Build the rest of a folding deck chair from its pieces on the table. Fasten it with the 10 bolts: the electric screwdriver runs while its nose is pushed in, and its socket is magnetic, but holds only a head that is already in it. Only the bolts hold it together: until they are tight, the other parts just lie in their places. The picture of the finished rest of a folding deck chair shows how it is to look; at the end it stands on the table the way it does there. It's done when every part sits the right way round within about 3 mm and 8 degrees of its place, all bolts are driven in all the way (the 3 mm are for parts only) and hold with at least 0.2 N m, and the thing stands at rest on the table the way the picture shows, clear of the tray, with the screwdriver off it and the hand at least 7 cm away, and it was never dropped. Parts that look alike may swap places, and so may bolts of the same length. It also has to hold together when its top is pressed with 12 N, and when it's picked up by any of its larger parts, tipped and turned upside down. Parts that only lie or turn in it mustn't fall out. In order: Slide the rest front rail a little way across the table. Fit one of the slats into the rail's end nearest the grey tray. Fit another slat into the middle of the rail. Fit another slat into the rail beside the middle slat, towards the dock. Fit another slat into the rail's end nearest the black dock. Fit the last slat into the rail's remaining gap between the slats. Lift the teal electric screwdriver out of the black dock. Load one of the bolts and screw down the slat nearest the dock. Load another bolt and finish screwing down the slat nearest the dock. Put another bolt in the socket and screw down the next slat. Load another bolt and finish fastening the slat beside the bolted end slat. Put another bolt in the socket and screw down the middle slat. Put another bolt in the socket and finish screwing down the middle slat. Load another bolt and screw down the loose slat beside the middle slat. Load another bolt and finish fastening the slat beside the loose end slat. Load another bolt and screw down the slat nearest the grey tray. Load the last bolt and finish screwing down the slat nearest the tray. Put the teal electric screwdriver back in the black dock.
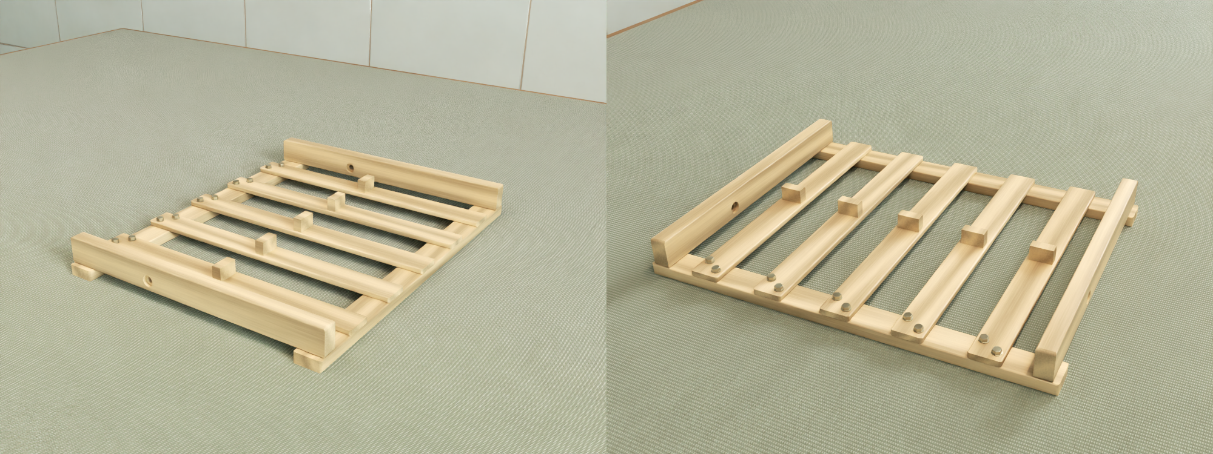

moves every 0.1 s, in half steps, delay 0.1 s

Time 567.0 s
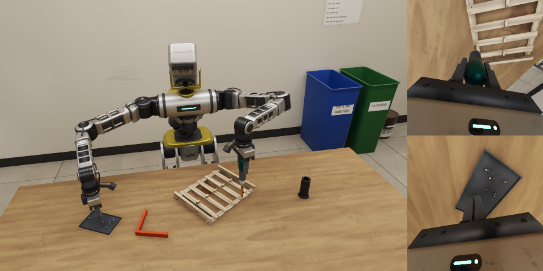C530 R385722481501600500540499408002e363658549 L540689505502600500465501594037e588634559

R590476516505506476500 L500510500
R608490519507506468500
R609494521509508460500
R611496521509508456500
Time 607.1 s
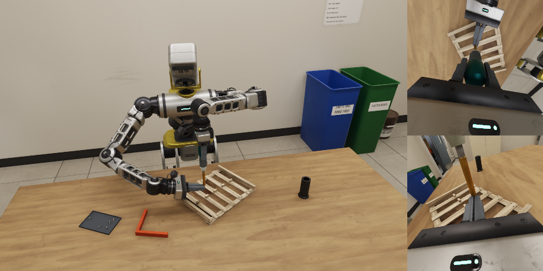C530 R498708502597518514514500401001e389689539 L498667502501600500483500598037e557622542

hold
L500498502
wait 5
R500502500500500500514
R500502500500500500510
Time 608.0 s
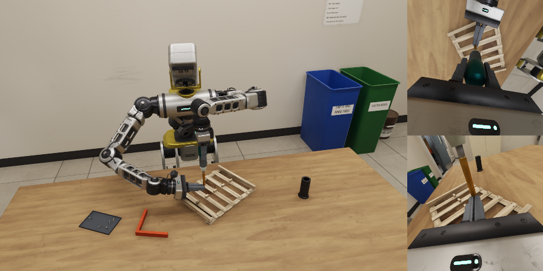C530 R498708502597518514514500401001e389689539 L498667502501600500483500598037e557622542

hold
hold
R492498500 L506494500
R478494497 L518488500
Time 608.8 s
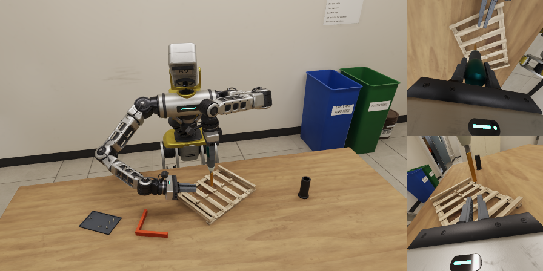C530 R487707500597520514514500401011e383687541 L509668501501600500483500598037e563623544

R399512469497500532503 L587536480
R397518469497500542500 L580536484
R397518467497500548496 L562536488
R393520467495502550500 L538536493
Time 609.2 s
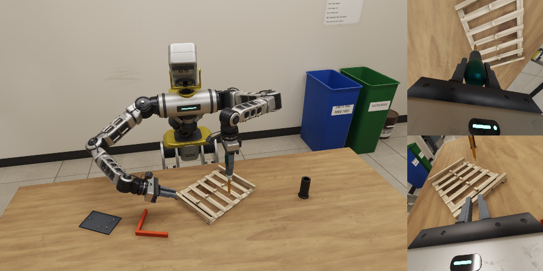C530 R465710493589544513513501401013e374676544 L527676497501600500483500598037e575628549

R391520467495502550500 L518536496
R391518467495502550500 L506534498
R391518467495502550500 L502526498
R391518467495502550500e496464492 L500510500
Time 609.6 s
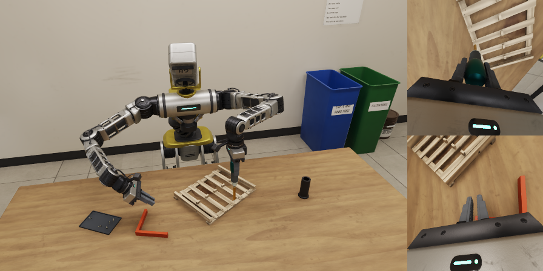C530 R441714486566574509511502401010e369667544 L531684496501600500483500599037e578632550

R389516465495500550500
R389512465495502550500
R391512467495502548500 L500498500
R391510467493502548500
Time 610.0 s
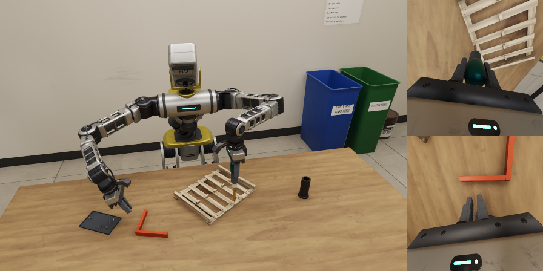C530 R416717479535594505509502400010e369660542 L531685496501600500483500598037e578633550

R393510467493502546503
R397508469495502540500
R411512472495500528496
R435520480498500516500
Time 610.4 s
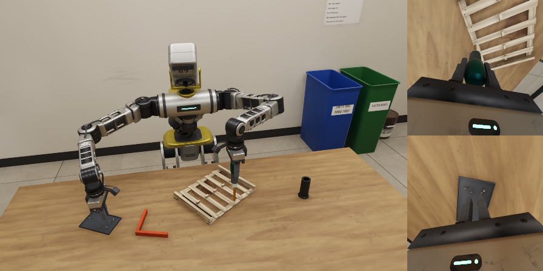C530 R395718473507600501507501400013e370657541 L531685496501600500483500598037e578633550

R460528489
R484532496500500502505
R498528498
R502514500
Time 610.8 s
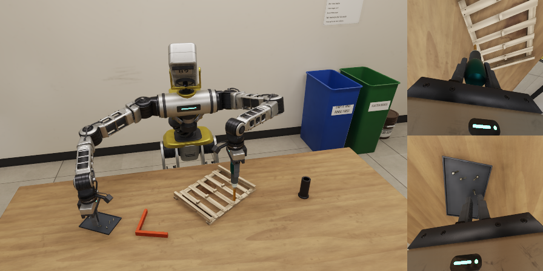C530 R386724470500600500506500400013e371659540 L531685496501600500483500598037e578633550

R500504500
hold
hold
hold
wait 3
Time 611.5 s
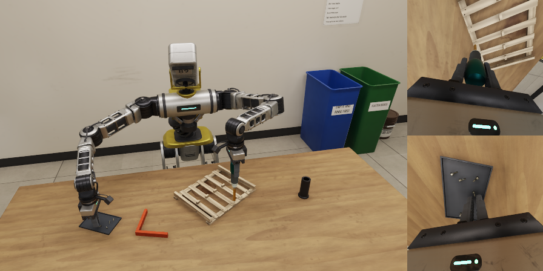C530 R386726469500600500506500400008e372660539 L531685496501600500483500598037e578633550

hold
hold
hold
hold
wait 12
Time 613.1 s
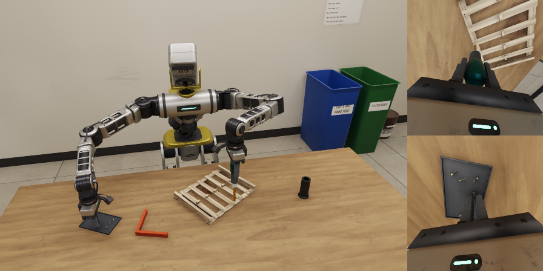C530 R386726469500600500506500400008e372660539 L531685496501600500483500598037e578633550

hold
hold
hold
hold
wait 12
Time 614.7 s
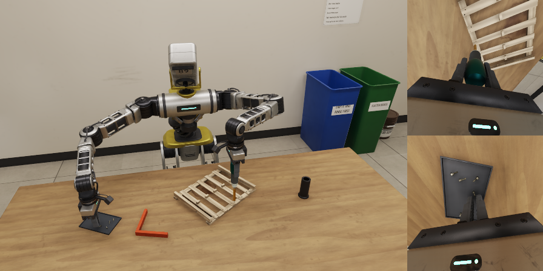C530 R386726469500600500506500400008e372660539 L531685496501600500483500598037e578633550

hold
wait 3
L500498498
L498500498
L498502500
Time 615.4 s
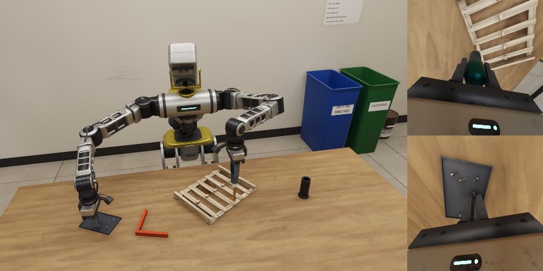C530 R386726470500600500506500400008e372660539 L531685496501600500483500598037e578633550

L500502500
L502502500
L500502500
hold
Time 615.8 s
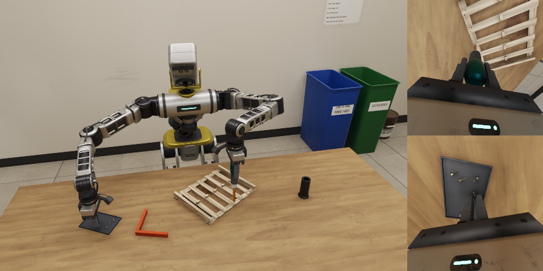C530 R386726470500600500506500400008e372660539 L531686496501600500483500598037e578634549

hold
hold
hold
L500498500
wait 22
R500504502 L500500502
R500514502 L500504502
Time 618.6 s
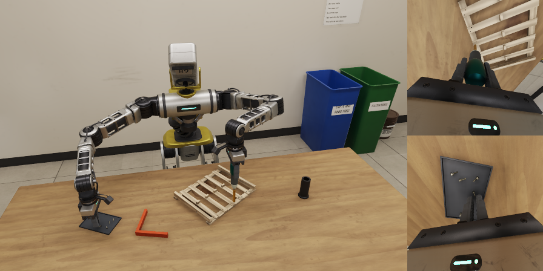C530 R386726469500600500506500400008e372660539 L531687496501600500483500598037e578634549

R500518502 L500510500
R500514500 L500512500
R500506500500500500503 L500512502
R500502500500500500503
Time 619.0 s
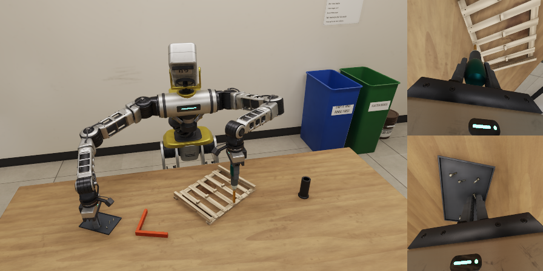C530 R386729470500600500506500400008e372661539 L531688496501600500483500598037e578634549

R500502500500500500503 L500510500
R500500500500500500496 L500510500
R500500500500500500489
hold
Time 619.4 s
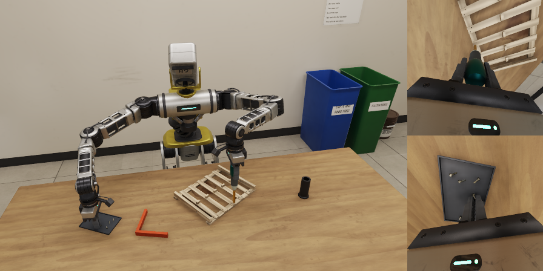C530 R386729470500600500506500400001e372661539 L531688496501600500483500598037e578635549

hold
L500510500
hold
hold
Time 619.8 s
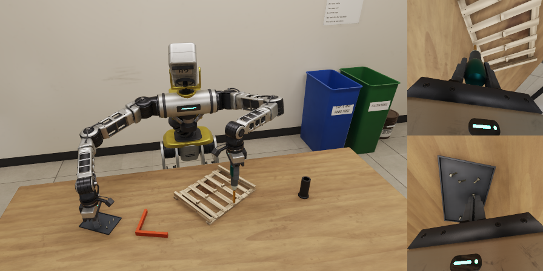C530 R386729470500600500506500400002e372661539 L531689496501600500483500598037e578635549

hold
hold
R500494498 L500510500
R500478498
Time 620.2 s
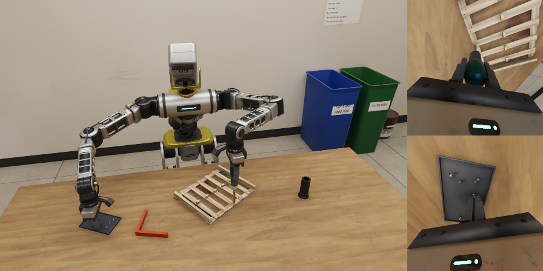C530 R386729470500600500506500400002e372661539 L531689496501600500483500598037e578635549

R506458502
R518440506500500498500
R544442511502498492500
R577462520502498482500 L500510500
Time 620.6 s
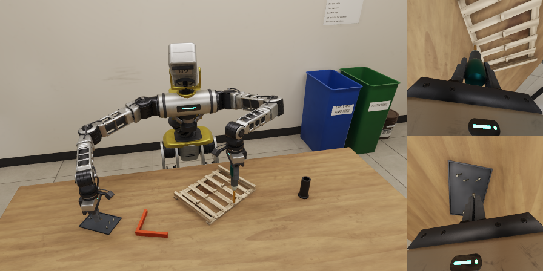C530 R388719471501600500507499400002e370658540 L531689496501600500483500598037e578635549

R599484527505498470500e496496504
R607494531507498462500
R609496529507498456500 L500510500
R611496529505498454500
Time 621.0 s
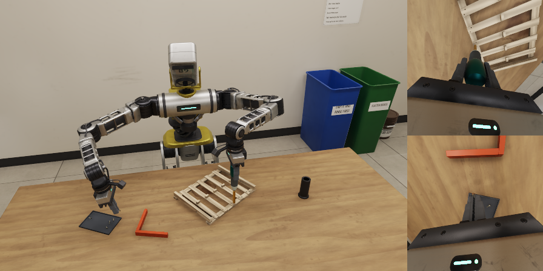C530 R410715477524597503508501400002e370657541 L531689496501600500483500598037e578635549

R611494529505498454500 L500510500
R611494531505498454500
R611494531505498454500 L500510500
R609492531505498454500
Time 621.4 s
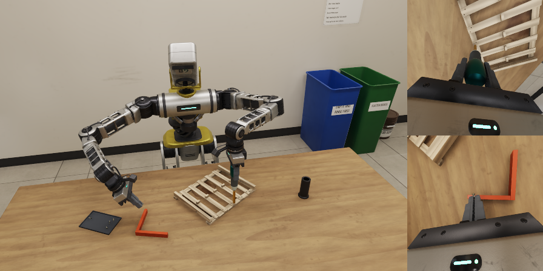C530 R434713483554584507511502401002e369662542 L531689496501600500483500598037e578635549

R607492531505498454500
R605490531505498454500
R605490531505498456500e518536494
R605490531505498456500 L500510500
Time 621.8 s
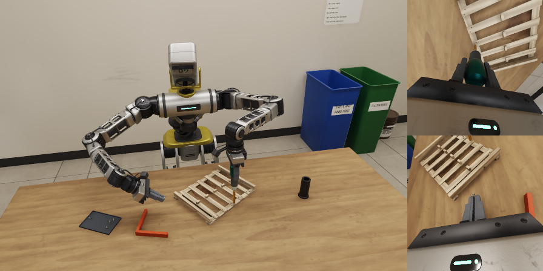C530 R457711490579560511513502401002e372669542 L531689496501600500483500598037e578635549

R605490531505500456500
R603490529503500456500
R601490529503500460500 L500510500
R597492527503500470500
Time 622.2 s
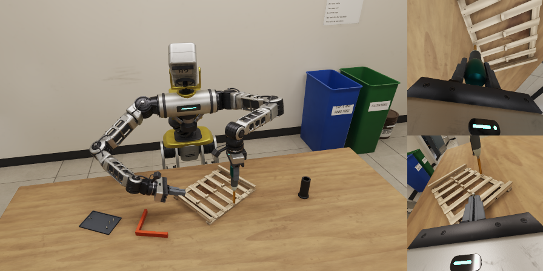C530 R477709496593535514514501401002e378680541 L531689496501600500483500598037e578635549

R585494524503500480500
R565496520500500488500
R544500513 L500510500
R520500507
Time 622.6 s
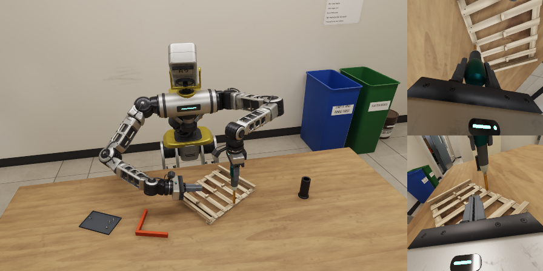C530 R496708501597518514514500401002e388690540 L531689496501600500483500598037e578635549

hold
hold
hold
hold
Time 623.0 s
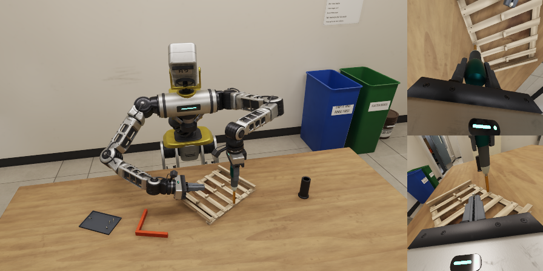C530 R498708502597518514514500401002e389690540 L531690496501600500483500598037e578635549

hold
hold
hold
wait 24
L500508500
